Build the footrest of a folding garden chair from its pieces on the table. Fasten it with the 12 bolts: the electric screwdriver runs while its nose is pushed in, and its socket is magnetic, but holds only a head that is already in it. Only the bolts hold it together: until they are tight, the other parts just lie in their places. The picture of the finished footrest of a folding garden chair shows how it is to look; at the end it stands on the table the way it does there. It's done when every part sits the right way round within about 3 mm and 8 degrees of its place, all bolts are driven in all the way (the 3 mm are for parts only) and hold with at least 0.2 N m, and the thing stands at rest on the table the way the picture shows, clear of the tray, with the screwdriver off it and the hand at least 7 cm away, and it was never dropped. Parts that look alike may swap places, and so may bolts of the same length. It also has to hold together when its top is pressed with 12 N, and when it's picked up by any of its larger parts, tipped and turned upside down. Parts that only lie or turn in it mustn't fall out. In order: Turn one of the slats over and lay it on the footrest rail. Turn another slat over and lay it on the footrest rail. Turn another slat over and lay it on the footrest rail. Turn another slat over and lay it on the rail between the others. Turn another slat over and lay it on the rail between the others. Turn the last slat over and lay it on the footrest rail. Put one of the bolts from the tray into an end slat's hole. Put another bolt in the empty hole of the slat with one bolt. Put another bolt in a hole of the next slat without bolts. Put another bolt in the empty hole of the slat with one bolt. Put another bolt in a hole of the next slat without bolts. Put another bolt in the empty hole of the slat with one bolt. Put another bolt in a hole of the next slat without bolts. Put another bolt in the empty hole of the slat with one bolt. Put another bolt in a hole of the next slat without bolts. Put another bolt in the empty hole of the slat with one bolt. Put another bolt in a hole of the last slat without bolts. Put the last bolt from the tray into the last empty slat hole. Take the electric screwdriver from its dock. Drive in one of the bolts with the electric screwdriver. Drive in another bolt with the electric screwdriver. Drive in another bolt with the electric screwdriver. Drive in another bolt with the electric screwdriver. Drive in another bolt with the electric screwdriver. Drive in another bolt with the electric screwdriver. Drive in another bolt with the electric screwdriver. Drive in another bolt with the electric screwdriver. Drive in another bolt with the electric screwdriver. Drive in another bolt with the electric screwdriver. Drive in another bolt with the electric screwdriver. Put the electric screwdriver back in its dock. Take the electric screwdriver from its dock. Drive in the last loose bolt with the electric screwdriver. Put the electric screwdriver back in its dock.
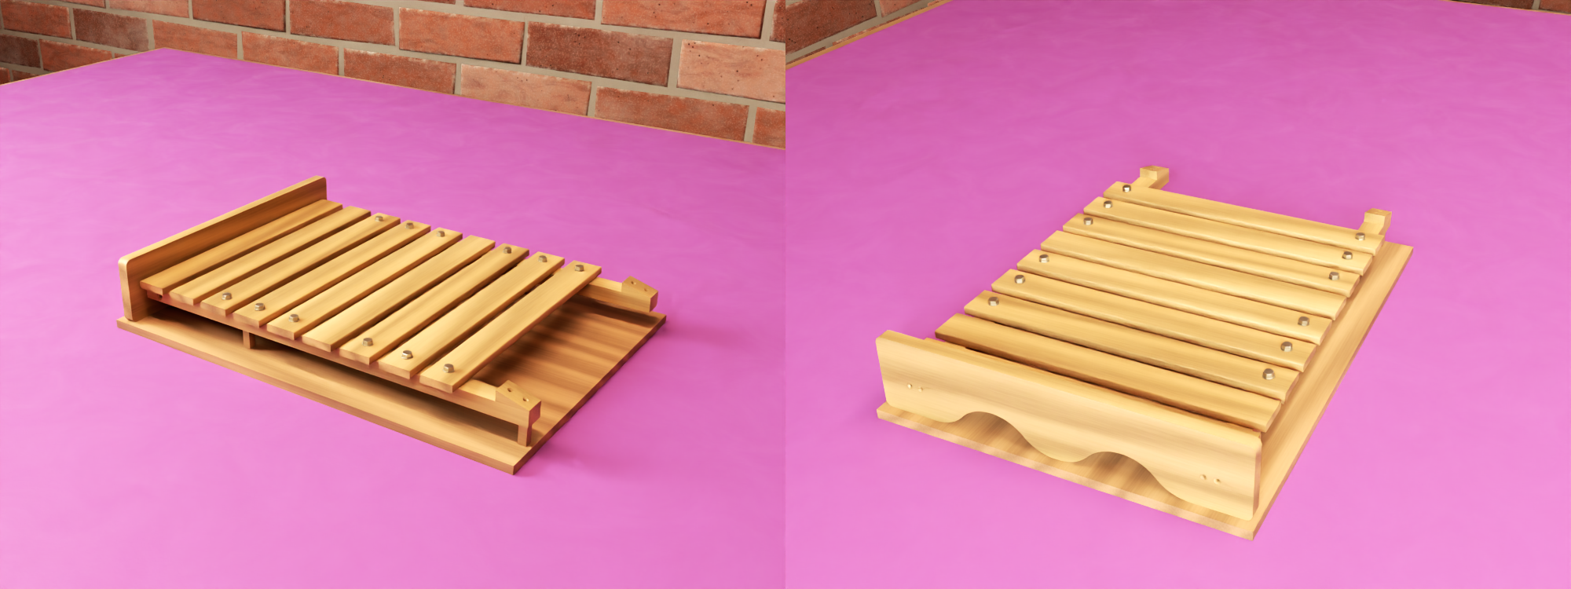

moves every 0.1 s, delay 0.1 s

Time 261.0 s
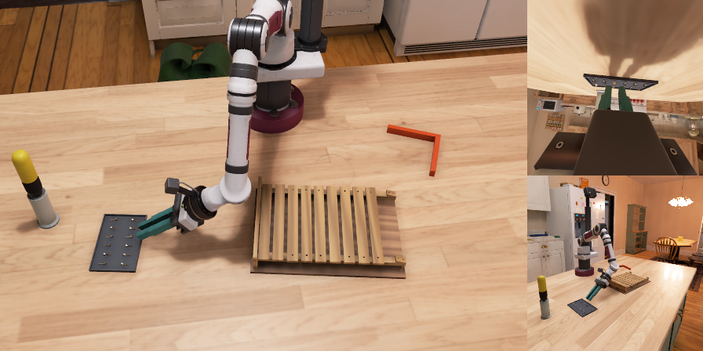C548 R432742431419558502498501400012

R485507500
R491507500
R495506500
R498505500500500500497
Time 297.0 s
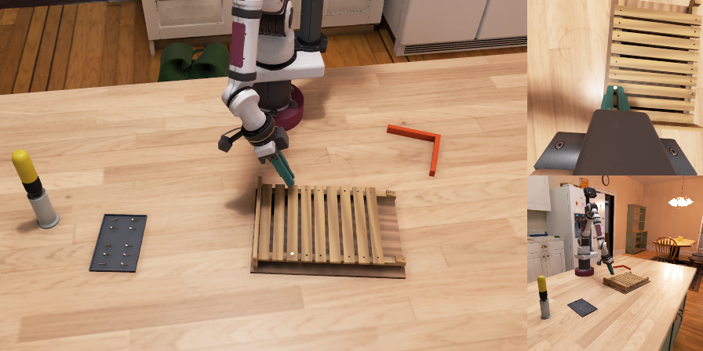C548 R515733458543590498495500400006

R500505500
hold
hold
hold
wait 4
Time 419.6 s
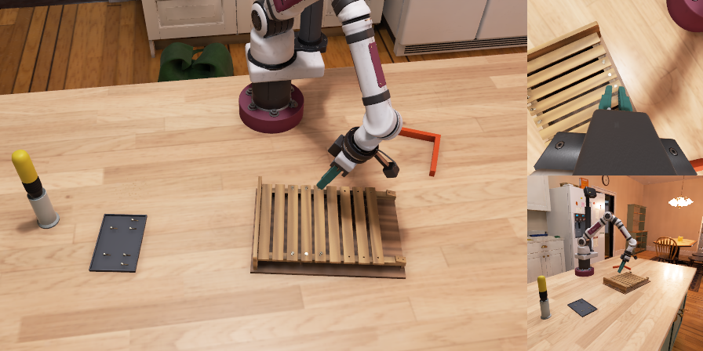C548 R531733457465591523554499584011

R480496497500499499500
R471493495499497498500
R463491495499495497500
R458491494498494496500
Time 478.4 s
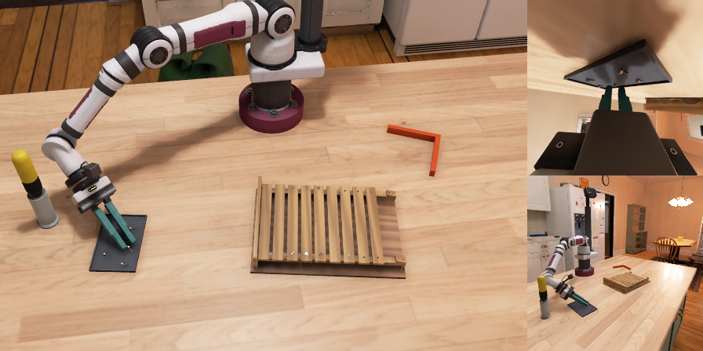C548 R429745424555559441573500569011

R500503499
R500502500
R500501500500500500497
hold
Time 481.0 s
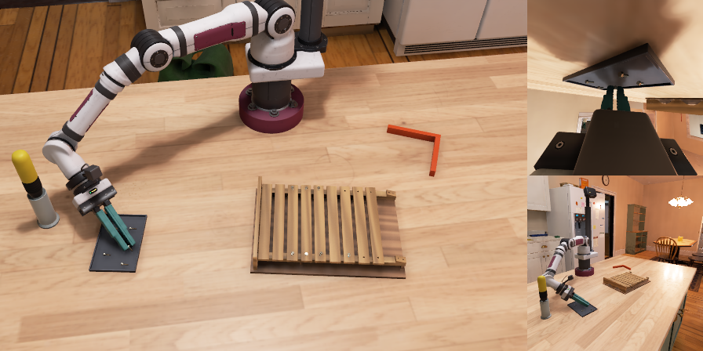C548 R429745424556558441573500569006

R511478504504498499500
R520478505507496498500
R527482507510494497500
R530487509513493497500
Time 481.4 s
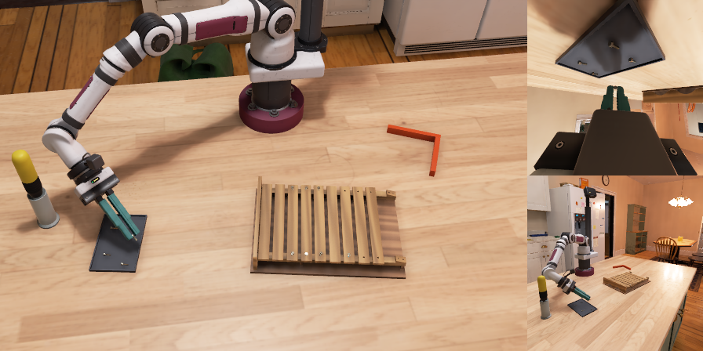C548 R434737425558561446571495570006

R532491510515492498500
R534493511516492499500
R535495512517492500500
R535496512517491501500
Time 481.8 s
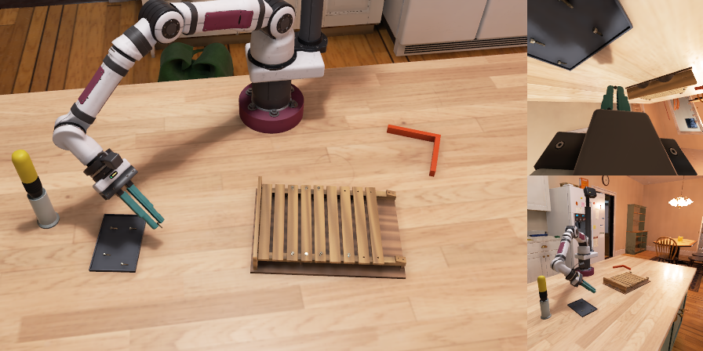C548 R448732430564569466563479574006

R535496512517491502500
R535496513517492504500
R535497513517492506500
R535497513516492507500
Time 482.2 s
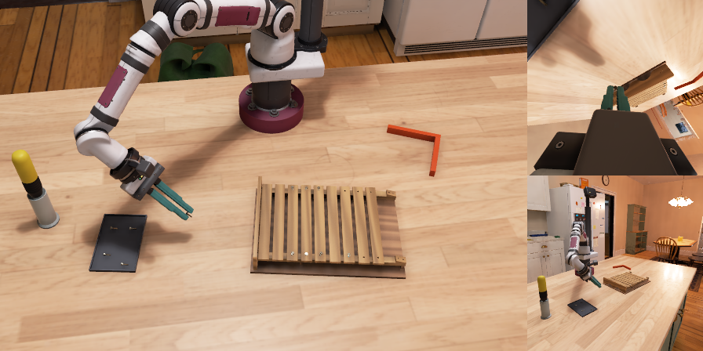C548 R463731435563577491556462574006

R535497513515493508500
R535496513514493510500
R535495513513492511500
R536496513512493512500
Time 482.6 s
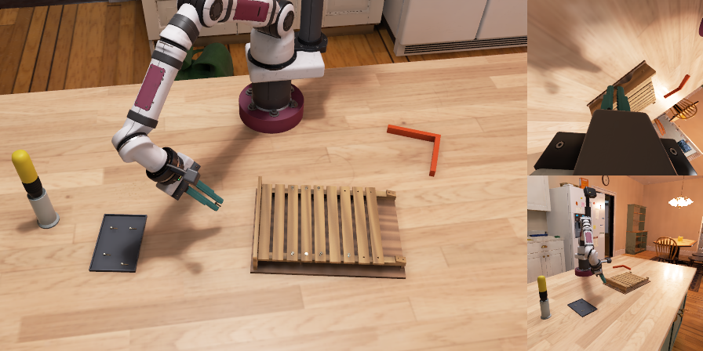C548 R478729441552584515554453570006

R537497513511493513500
R538497512510493514500
R538497511508494515500
R537497511506494516500
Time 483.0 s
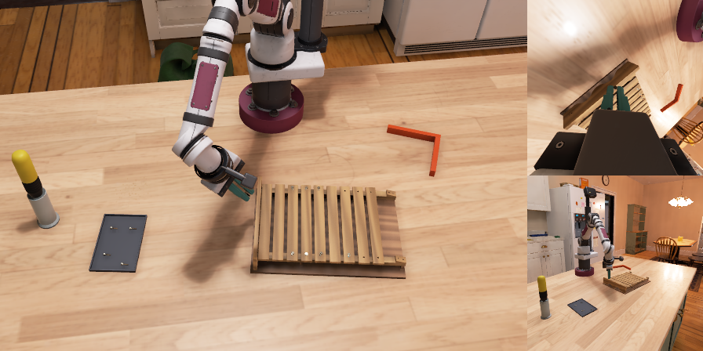C548 R494728446532588534556453568006

R537497510504493517500
R538496509501493517500
R538495509499494516500
R538496509498494516500
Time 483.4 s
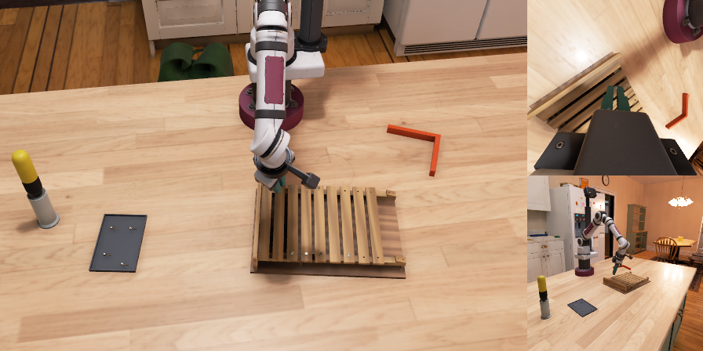C548 R510727450505591541560465572006

R539497508496494515500
R541498508494493514500
R541499507493493513500
R539501507493495510500
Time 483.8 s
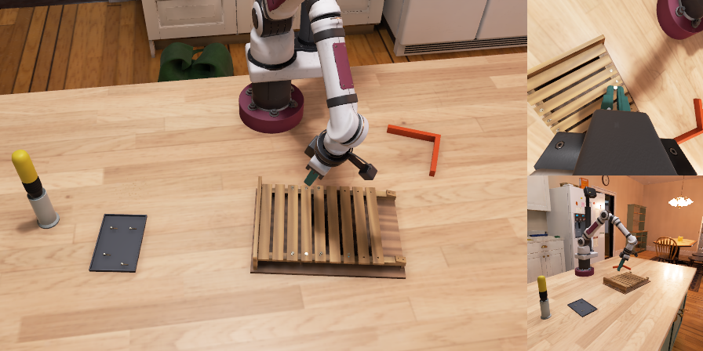C548 R527725454478591535559484579006

R535506508494496507500
R530512507496497504500
R523516505497499502500
R514518503
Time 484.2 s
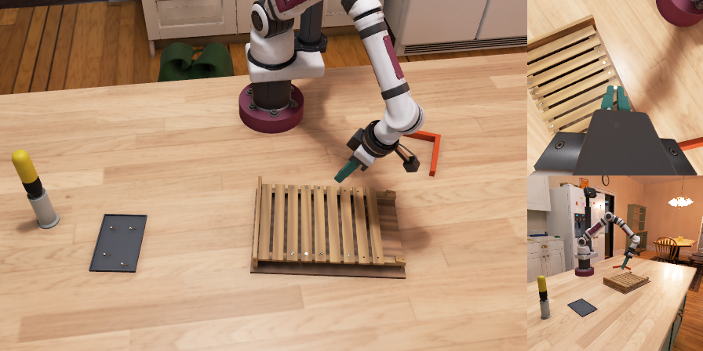C548 R542728457464590524554499584006

R506517501
R502512500
R501507500
hold
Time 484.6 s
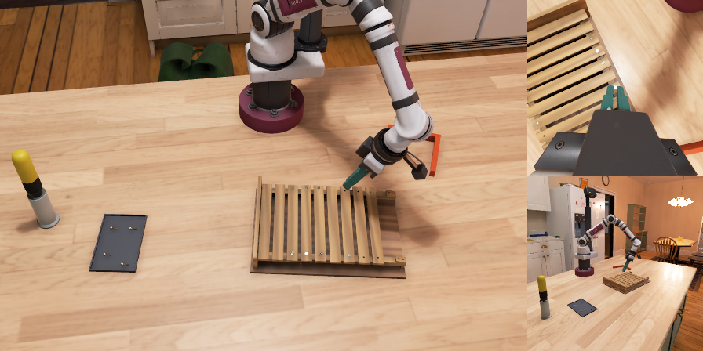C548 R546734457464590523554500584006

hold
hold
hold
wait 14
R500502500
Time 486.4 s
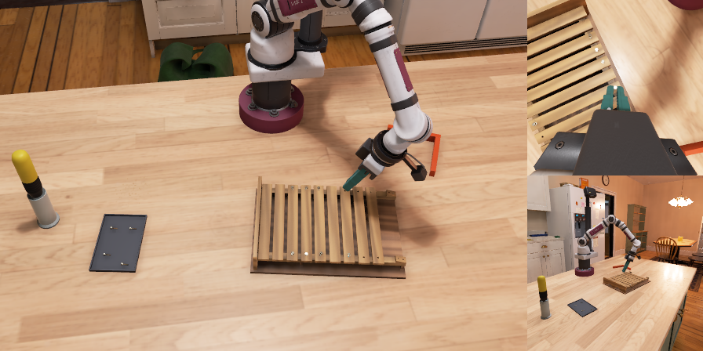C548 R546735457464590523554500584006

R499504499
R499505499
R500504500
hold
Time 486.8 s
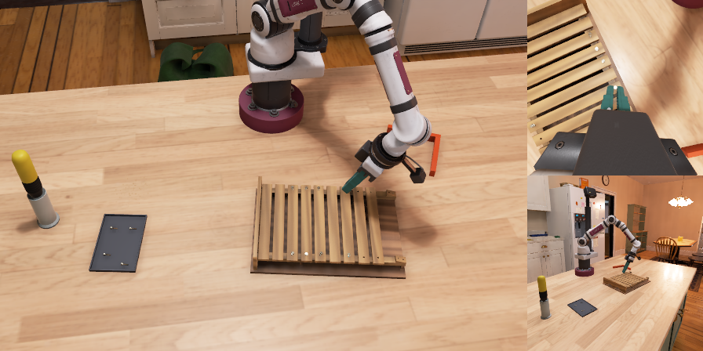C548 R546737457464590523554500584006

R500501500
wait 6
R500501500
R500503500
R500503500
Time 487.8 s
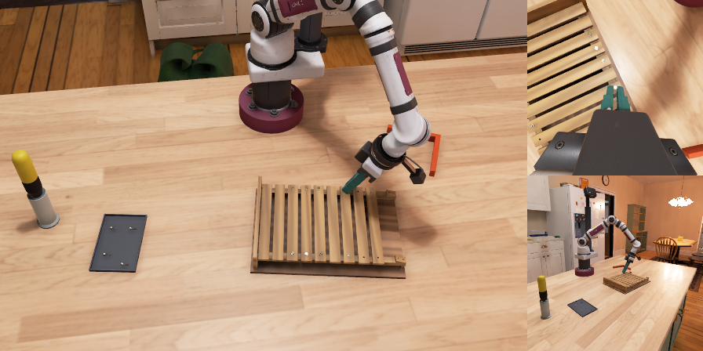C548 R546737457464590523554500584006

hold
hold
hold
hold
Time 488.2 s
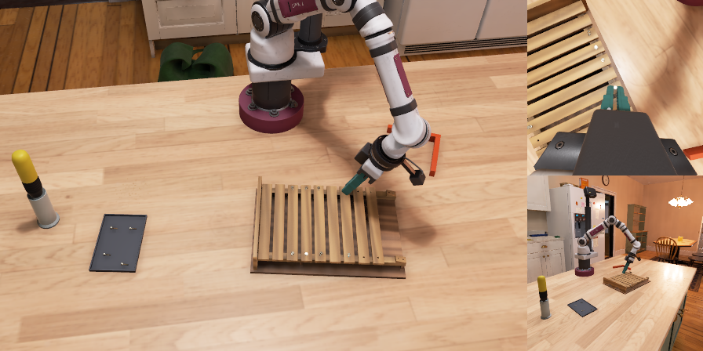C548 R546738457464590523554500584006

hold
hold
hold
hold
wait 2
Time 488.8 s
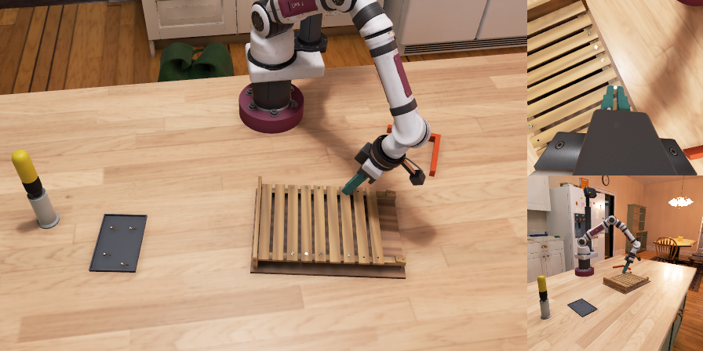C548 R546738457464590523554500584006

R500500499
hold
hold
hold
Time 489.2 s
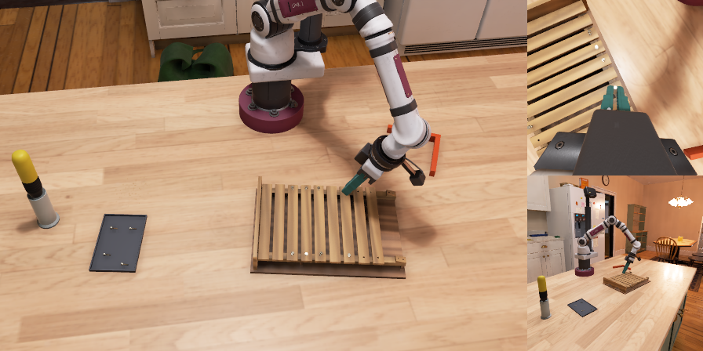C548 R546738457464590523554500584006

hold
hold
hold
hold
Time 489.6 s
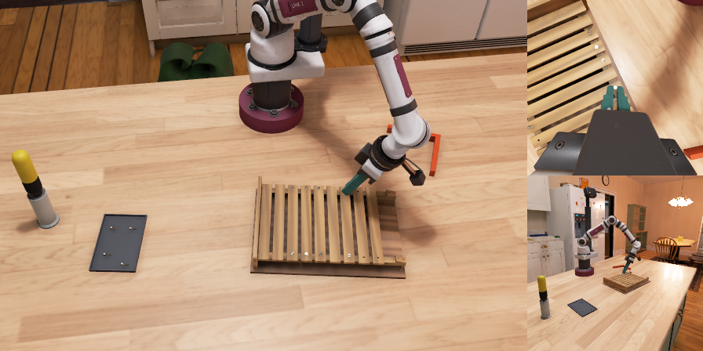C548 R546738457464590523554500584006

hold
R500500500500500500505
hold
hold
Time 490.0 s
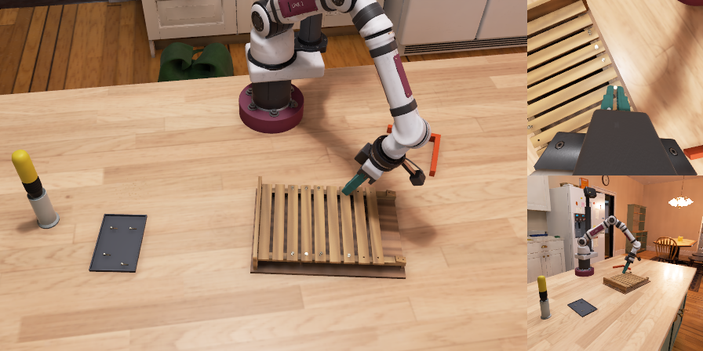C548 R546738457464590523554500584006

hold
hold
R500498500
R500496500
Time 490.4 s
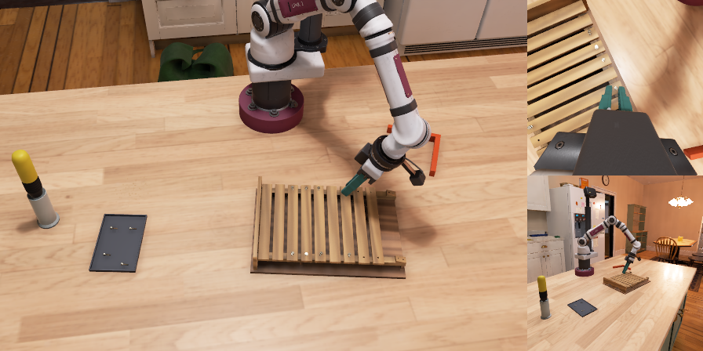C548 R546738457464590523554500584011

R501493500
R501490499
R501490499
R502492499
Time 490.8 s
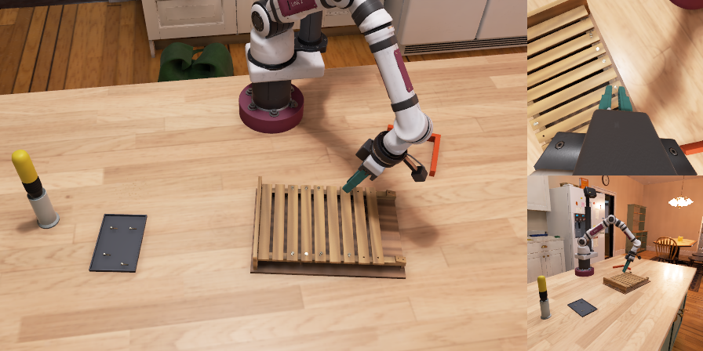C548 R546734457464590523554500584011

R501495499
hold
hold
hold
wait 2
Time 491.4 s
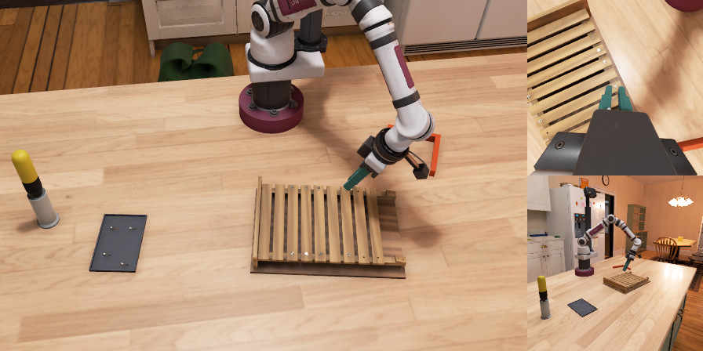C548 R546733456464590523554500584011

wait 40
R496500500
R490500499
R483499497500499499500
R475498496499498499500
R466498495499497498500
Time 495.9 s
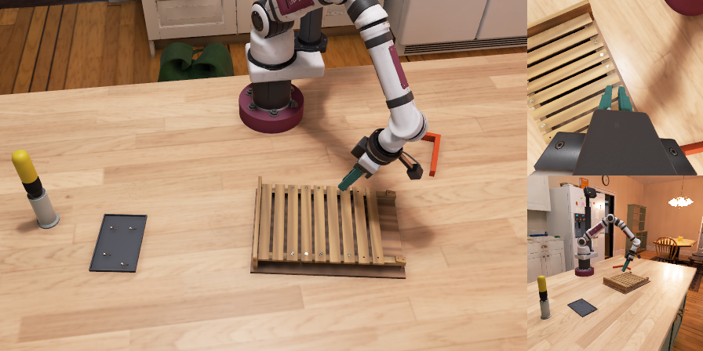C548 R542733456465591523554499584011

R459498493499495497500
R454498492499493496500
R451497492499492495500
R450496491498492495500
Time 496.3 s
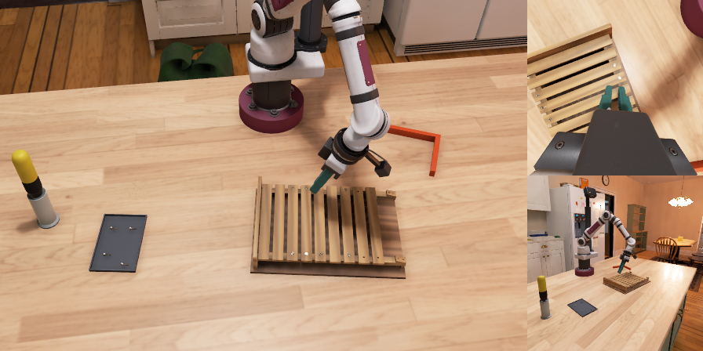C548 R525732453468593519548498588011

R451496490498492496500
R451496490498491496500
R450496489498491496500
R450498490499492496500
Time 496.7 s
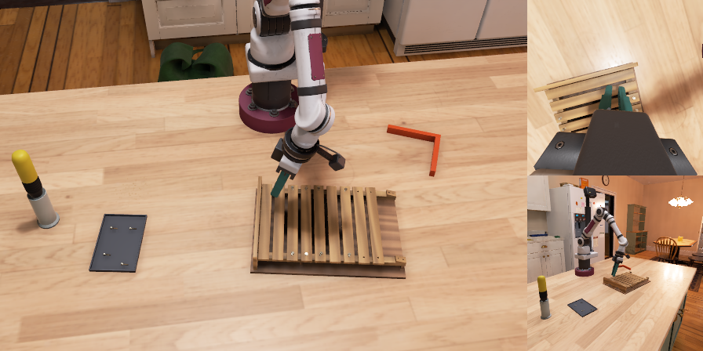C548 R503730449475596513536497593011

R450498490499492496500
R451498491498491496500
R451498492498491496500
R450498492498492495500
